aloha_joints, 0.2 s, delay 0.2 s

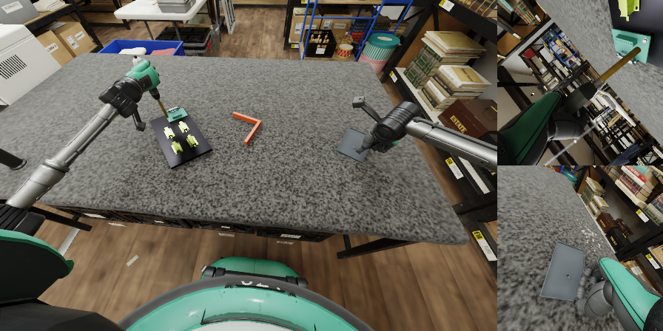R joints 66 61 -74 98 41 -75 95, 549 -333 36, 0 13 -99, 66 -75 -10, 0, tips 18 41 104, 20 54 103, 7 43 69, -10 40 61, -21 40 55. L joints 31 51 -22 92 -8 -27 -31, 683 445 204, 70 71 -5, -71 70 11, 0, tips 34 -64 103, 20 -40 66, 5 -39 66, -9 -35 61, -22 -33 58. Torso joints 231. Base. Camera 137 8 509, 55 7 -83, 10 -99 -1
[0.545, 0.882, -0.383, 1.597, -0.138, -0.474, -0.549, 0.00, 0.034, -0.064, 0.103, 0.020, -0.040, 0.066, 0.005, -0.039, 0.066, -0.009, -0.035, 0.061, -0.022, -0.033, 0.058, 1.149, 1.063, -1.299, 1.719, 0.714, -1.304, 1.652, 0.00, 0.018, 0.041, 0.104, 0.020, 0.054, 0.103, 0.007, 0.043, 0.069, -0.010, 0.040, 0.061, -0.021, 0.040, 0.055, 0.231, 0.000, 0.000, 0.000]

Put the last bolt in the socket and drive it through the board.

[0.547, 0.887, -0.386, 1.601, -0.128, -0.479, -0.550, 0.00, 0.034, -0.065, 0.102, 0.021, -0.048, 0.058, 0.005, -0.047, 0.060, -0.010, -0.042, 0.054, -0.023, -0.041, 0.047, 1.074, 1.062, -1.281, 1.744, 0.548, -1.317, 2.000, 0.00, 0.019, 0.048, 0.099, 0.021, 0.048, 0.101, 0.007, 0.043, 0.064, -0.010, 0.041, 0.057, -0.021, 0.040, 0.053, 0.231, 0.000, 0.000, 0.000]
